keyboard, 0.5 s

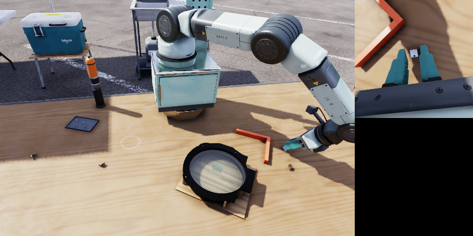R 429 553 558, -31 82 49, 84 -1 55, 24. Camera 591, 1 62 79, 100 -2 0

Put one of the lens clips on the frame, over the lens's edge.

> a4 f9 w5 j1 x1
